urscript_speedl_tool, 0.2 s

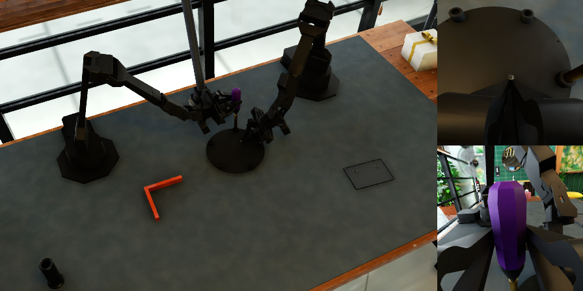R 62 1148 1198, 90 11 41, 42 -1 -91, 30. L 95 1289 1135, -61 78 -13, -21 0 98, 2. Camera 1310, 0 76 65, 100 0 0

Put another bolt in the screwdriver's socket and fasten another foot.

speedl(in_tool([0.066, 0.001, -0.003, 0.00, 0.05, -0.01]), a=5) # right
rq_move(180) # right
speedl(in_tool([0.000, 0.000, 0.000, 0.00, 0.00, 0.00]), a=5) # left
rq_move(255) # left
